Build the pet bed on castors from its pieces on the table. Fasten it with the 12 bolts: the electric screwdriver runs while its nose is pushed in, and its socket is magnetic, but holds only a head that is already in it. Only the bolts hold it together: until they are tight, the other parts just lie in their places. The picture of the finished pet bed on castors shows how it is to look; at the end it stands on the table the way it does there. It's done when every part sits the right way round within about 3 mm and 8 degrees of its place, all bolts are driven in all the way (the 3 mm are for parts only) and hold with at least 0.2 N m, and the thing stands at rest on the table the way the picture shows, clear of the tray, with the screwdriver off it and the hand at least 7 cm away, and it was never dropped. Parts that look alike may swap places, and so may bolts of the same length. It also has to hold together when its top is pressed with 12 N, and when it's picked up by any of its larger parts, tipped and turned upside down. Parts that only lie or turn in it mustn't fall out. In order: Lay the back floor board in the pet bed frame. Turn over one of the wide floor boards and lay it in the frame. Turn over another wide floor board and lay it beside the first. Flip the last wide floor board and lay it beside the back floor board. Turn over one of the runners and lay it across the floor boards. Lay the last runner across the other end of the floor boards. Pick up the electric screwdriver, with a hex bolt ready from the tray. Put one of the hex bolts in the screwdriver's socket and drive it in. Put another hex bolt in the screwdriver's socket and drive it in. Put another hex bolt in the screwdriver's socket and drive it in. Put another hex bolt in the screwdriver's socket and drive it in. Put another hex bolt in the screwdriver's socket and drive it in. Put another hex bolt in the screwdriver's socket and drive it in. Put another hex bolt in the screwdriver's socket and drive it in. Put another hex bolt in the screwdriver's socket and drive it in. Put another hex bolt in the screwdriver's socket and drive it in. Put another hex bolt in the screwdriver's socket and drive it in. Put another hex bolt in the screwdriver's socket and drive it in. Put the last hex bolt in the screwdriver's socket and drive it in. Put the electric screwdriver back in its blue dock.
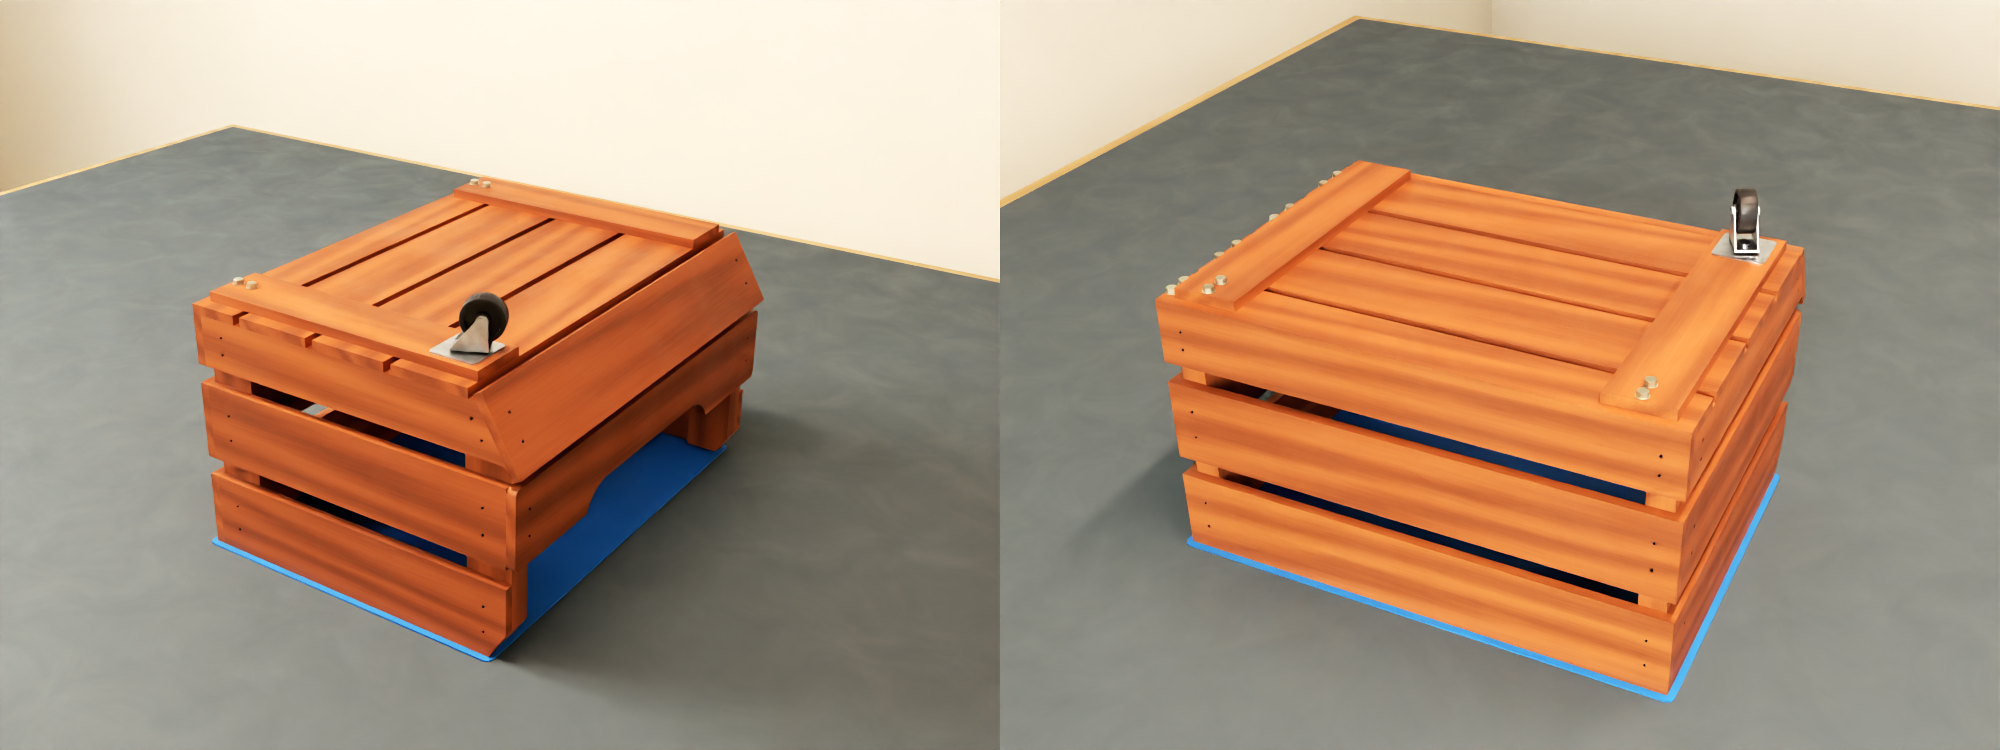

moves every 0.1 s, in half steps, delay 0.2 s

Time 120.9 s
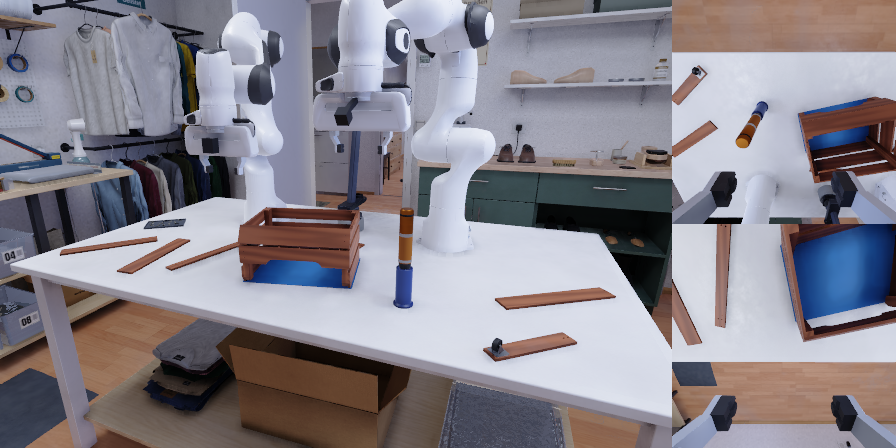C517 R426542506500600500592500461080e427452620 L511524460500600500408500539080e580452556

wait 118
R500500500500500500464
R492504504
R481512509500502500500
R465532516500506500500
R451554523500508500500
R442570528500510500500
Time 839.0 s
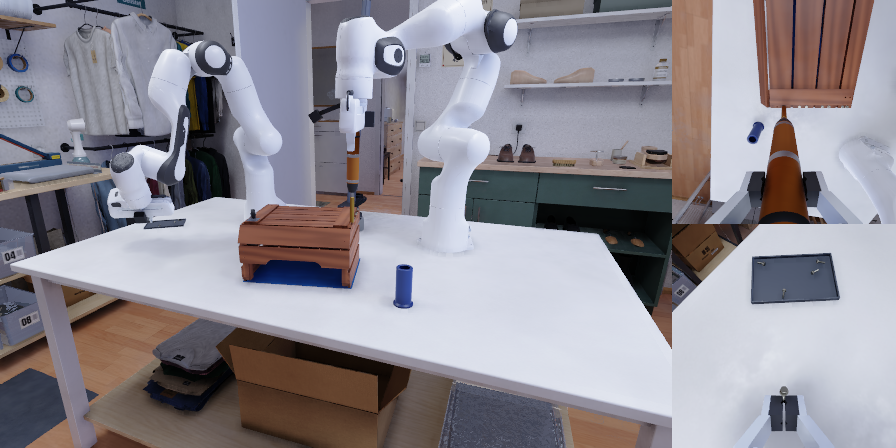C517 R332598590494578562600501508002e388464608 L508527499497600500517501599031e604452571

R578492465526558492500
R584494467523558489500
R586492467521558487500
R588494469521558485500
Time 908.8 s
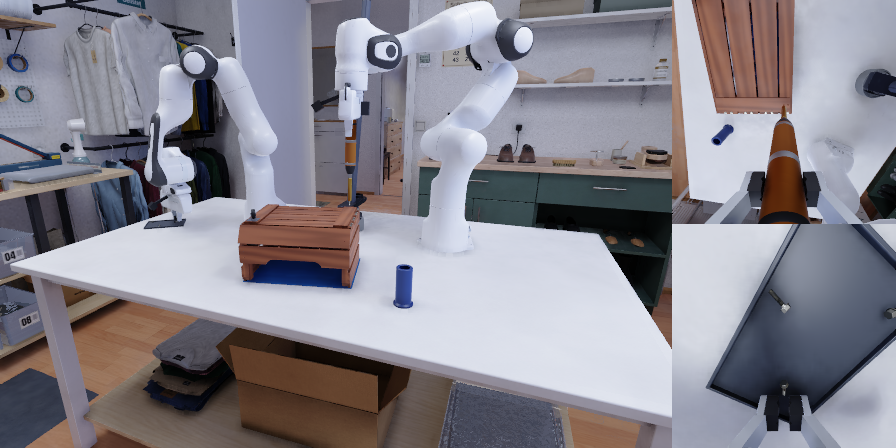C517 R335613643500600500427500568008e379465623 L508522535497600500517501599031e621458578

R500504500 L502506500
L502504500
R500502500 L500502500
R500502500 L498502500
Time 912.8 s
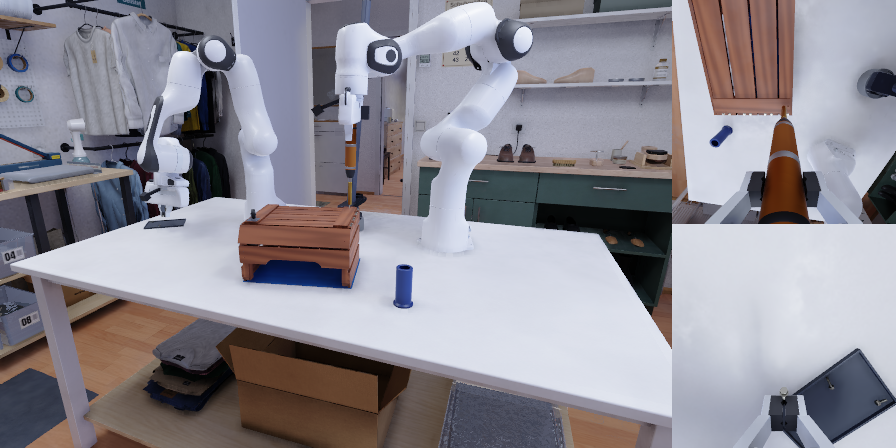C517 R334601613490597477407499537002e394457624 L508524535497600500517501599031e621458578

R528482400468456504500 L500498500
R538482404466454502500
R549484409464452500500
R559484414462450496500
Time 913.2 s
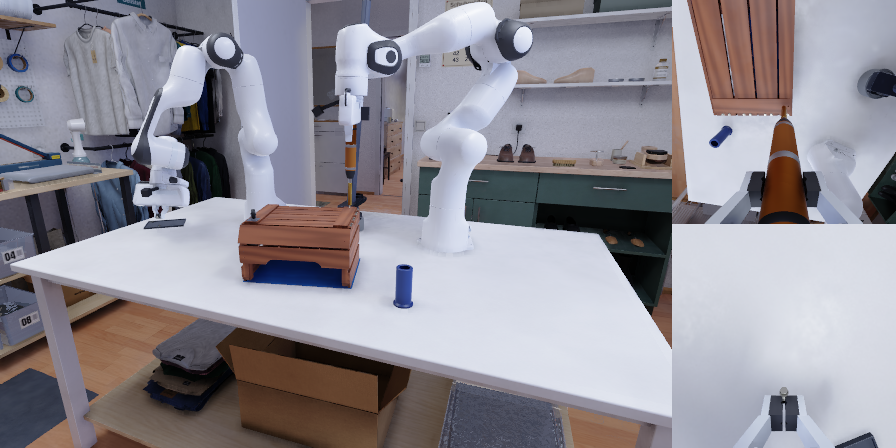C517 R340597592497589454400500505002e398455624 L508525535497600500517501599031e621458578

R571486422463450492500
R580488431465450490500
R586490437465450486500
R589492441465450482500
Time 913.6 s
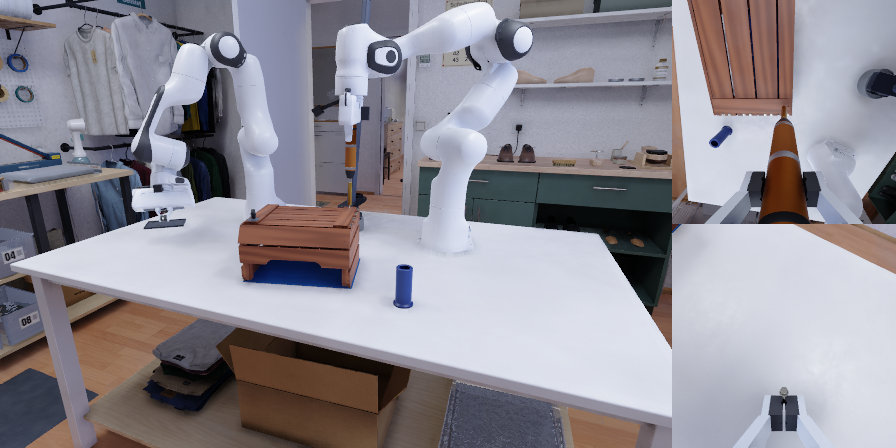C517 R355594575521575437405500468002e400455624 L508525535497600500517501599031e621458578

R593494444469450480500
R595496450471450478500
R593496452472450476500
R595500452474452473500
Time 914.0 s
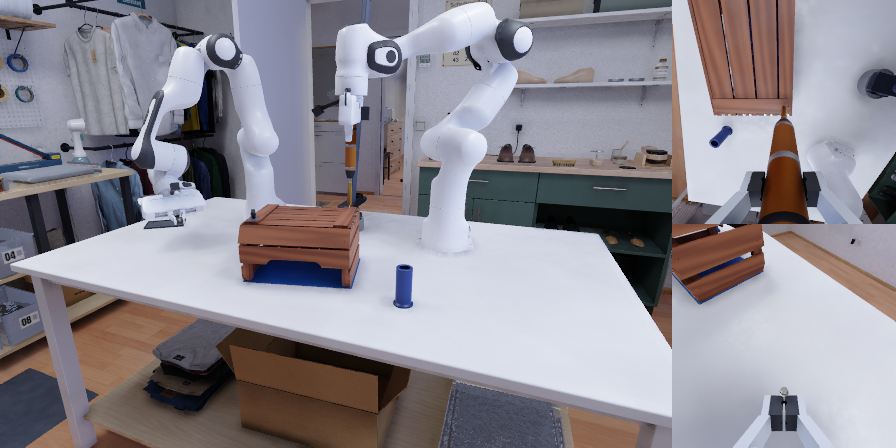C517 R374592563553555436423500436002e395458619 L508525535497600500517501599031e621458578

R595500452478452471500
R595500454480452469500e447546451
R592500456484452469500
R590502459486456469500
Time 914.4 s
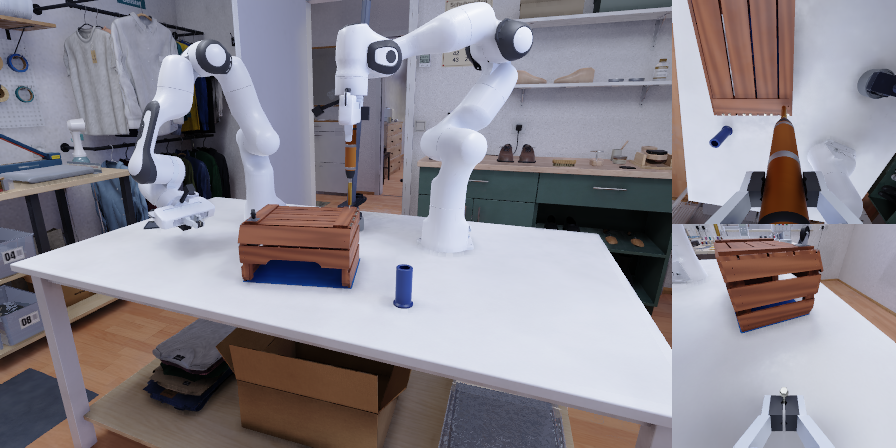C517 R394592553582532453451500413002e385465610 L508525535497600500517501599031e621458578

R576502465490464473500
R555502477495476482500
R531500488498488492500
R512500495
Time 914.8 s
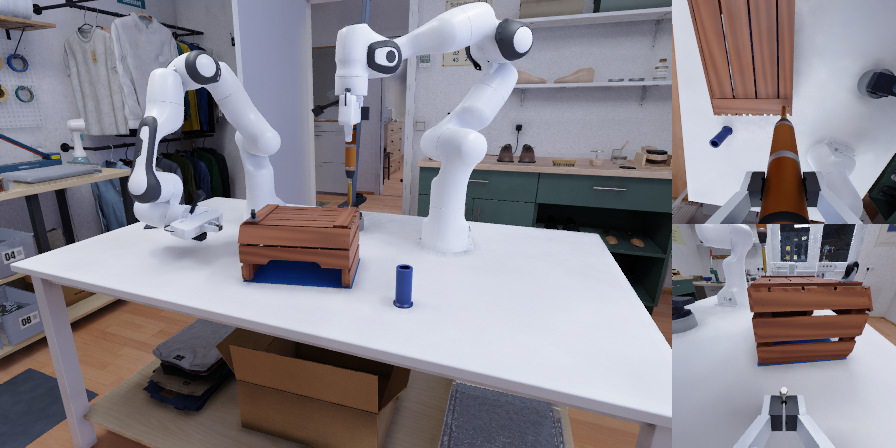C517 R410592546596513476476500403002e379475600 L508525535497600500517501599031e621458578

R502500498500500498500
R500500500
hold
hold
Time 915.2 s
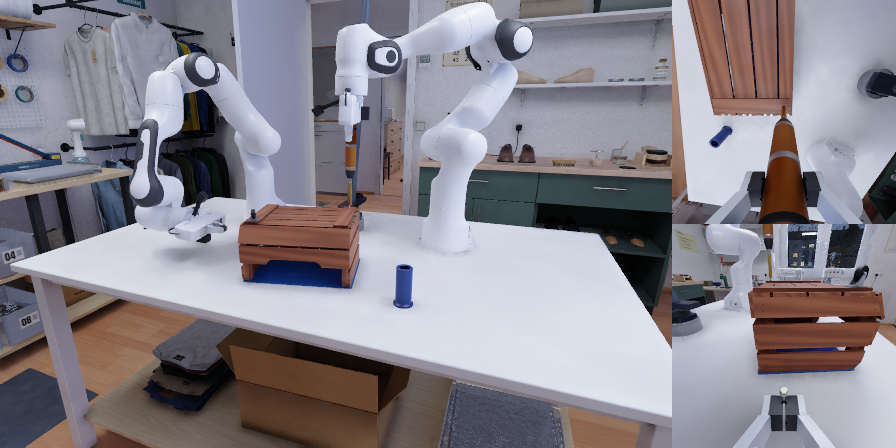C517 R412592545597511478478500403002e378475599 L508525535497600500517501599031e621458578

hold
L500502500
L500508500
L500510500
L502510500
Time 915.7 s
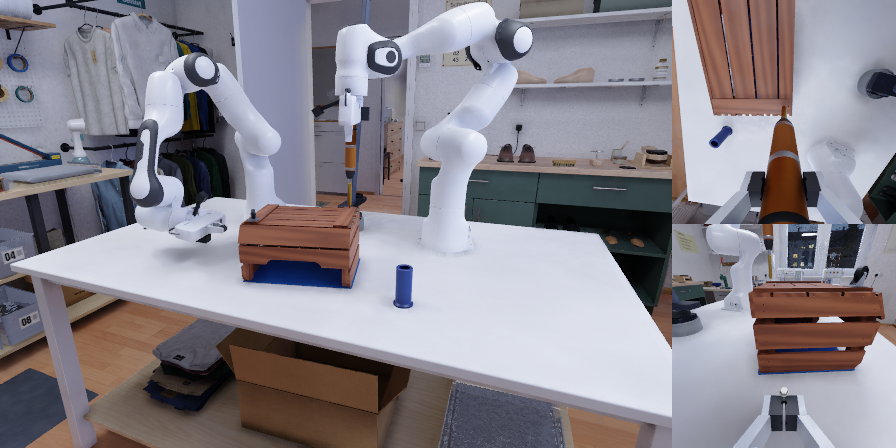C517 R412592545597511478478500403002e378475599 L508526535497600500517501599031e621458578

L502512502
L500512500
L500510500
hold
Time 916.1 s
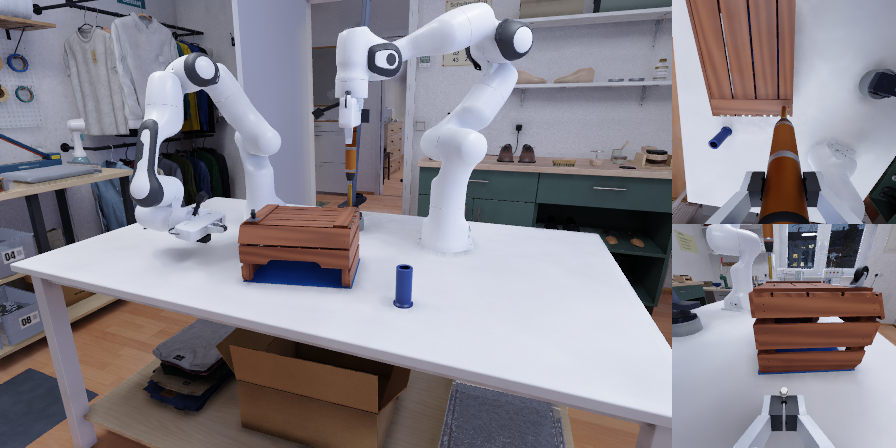C517 R411592545597511478478500403002e378475599 L508527535497600500517501599031e621458578

hold
hold
hold
hold
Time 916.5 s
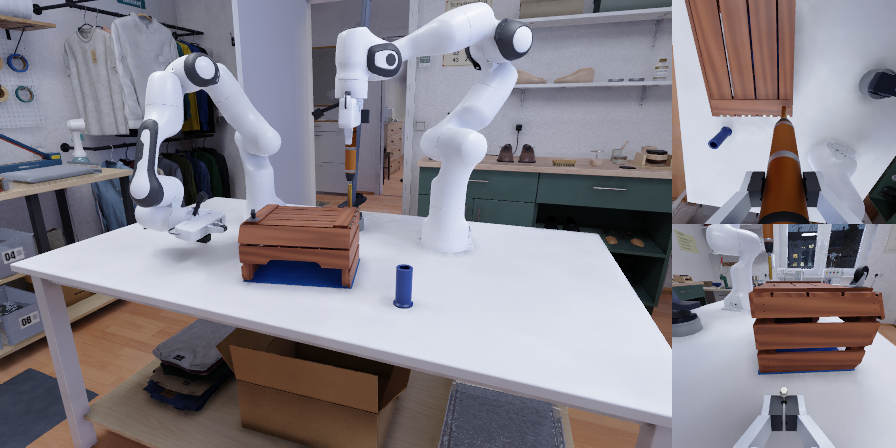C517 R412592545597511478478500403002e378475599 L508527535497600500517501599031e621458578

hold
hold
hold
L502510500
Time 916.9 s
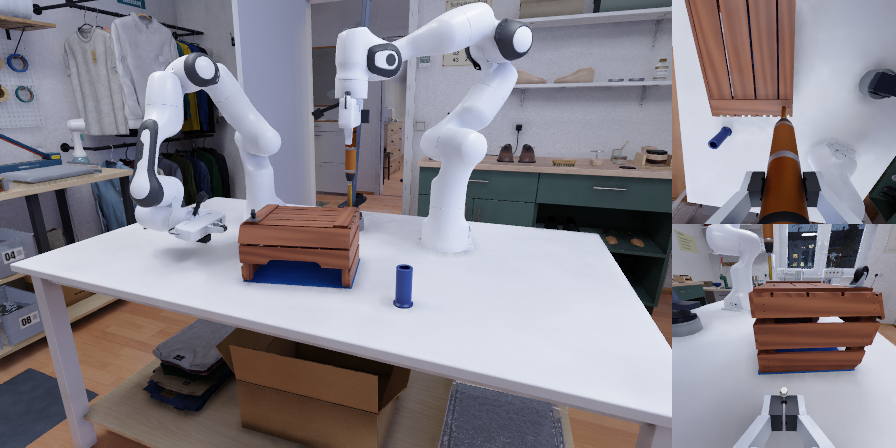C517 R412592545597511478478500403002e378475599 L508527535497600500517501599031e621458578

hold
hold
hold
hold
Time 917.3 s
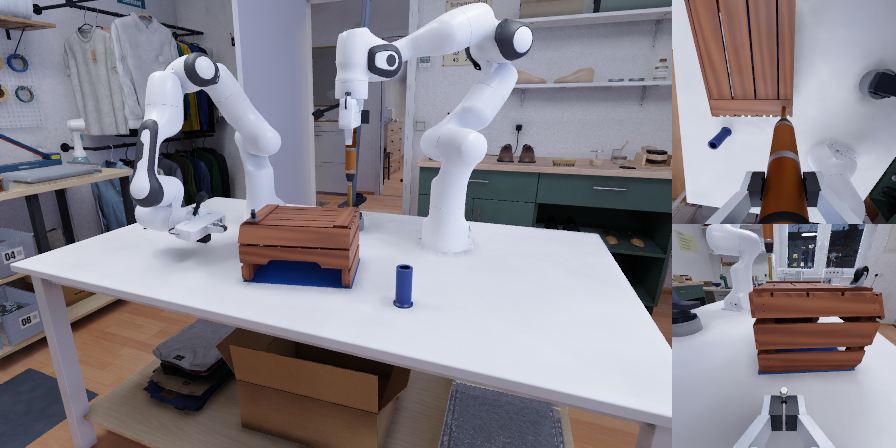C517 R412592545597511478478500403002e378475599 L508527535497600500517501599031e621458578

hold
hold
hold
L500508502
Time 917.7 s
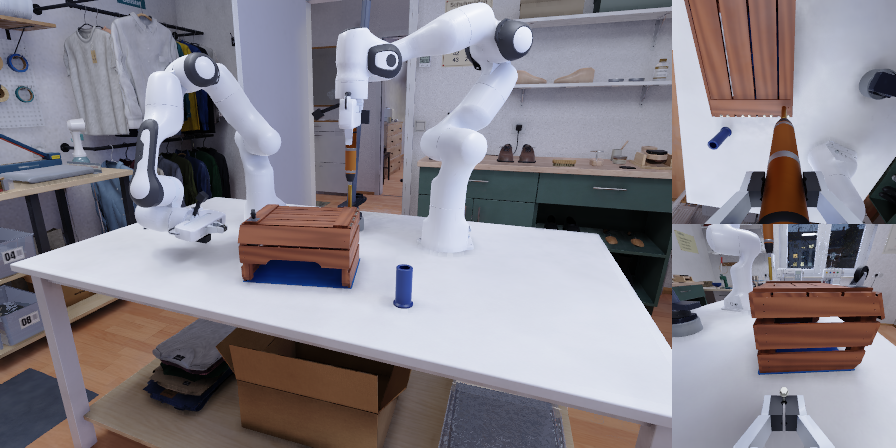C517 R412592545597511478478500403002e378475599 L508527535497600500517501599031e621458578

hold
L500508500
hold
L502508500
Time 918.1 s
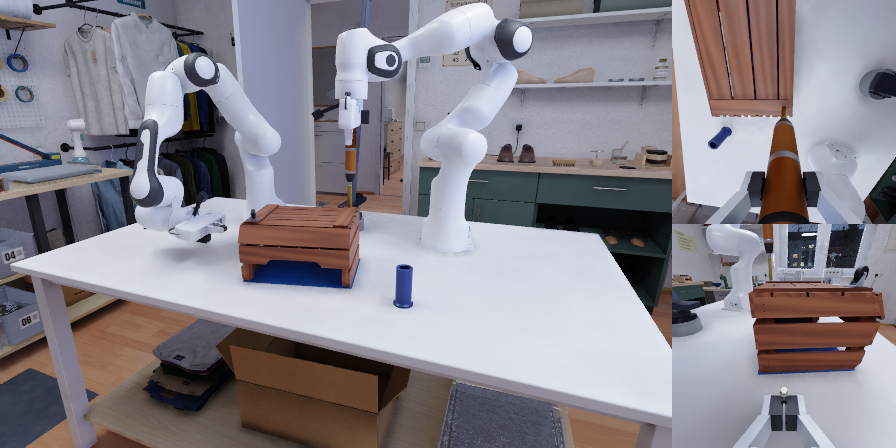C517 R412592545597511478478500403002e378475599 L508527535497600500517501599031e621458578

hold
L500508500
L500508500
hold
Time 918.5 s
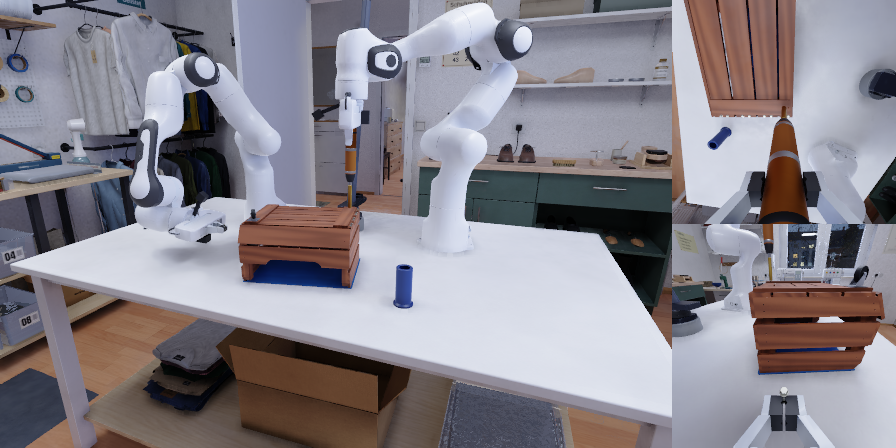C517 R412592545597511478478500403002e378475599 L508527535497600500517501599031e621458578

hold
L502508500
hold
hold
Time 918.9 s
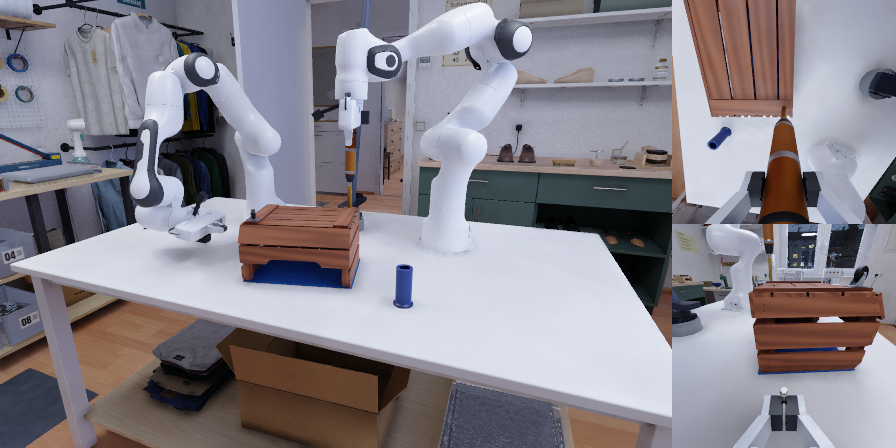C517 R412592545597511478478500403002e378475599 L508528535497600500517501599031e621458578

hold
L502508502
hold
hold
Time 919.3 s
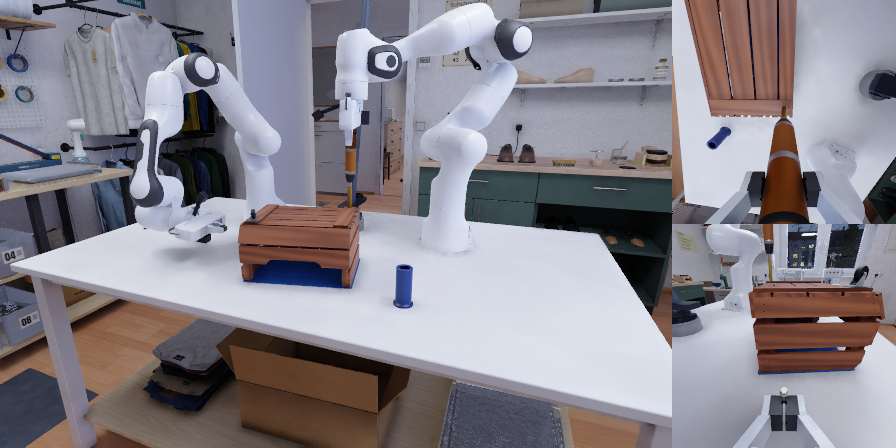C517 R412592545597511478478500403002e378475599 L508528535497600500516501599031e621458578

hold
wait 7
L500504500
L500496500
L498486502
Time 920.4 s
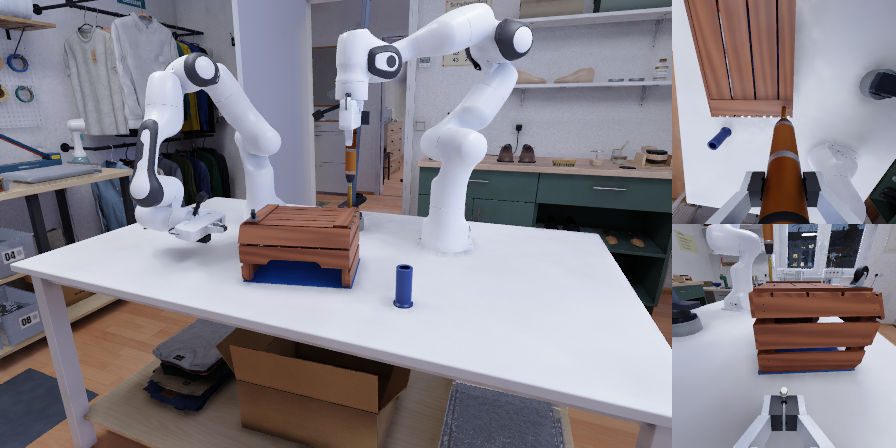C517 R412592545597511478478500403002e378475599 L508528535497600500517501599031e621458578

L492478508
L477470521
L454478539
L435490554
